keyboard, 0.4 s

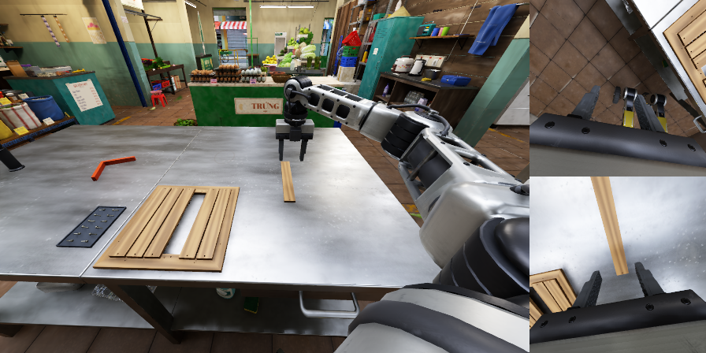R 90 305 530, 0 100 0, 100 0 -2, 58. L -418 273 58, 0 100 0, 84 0 55, 60. Base. Head -33 36. Camera 1204, 0 59 81, 100 0 0

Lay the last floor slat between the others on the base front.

R> f33
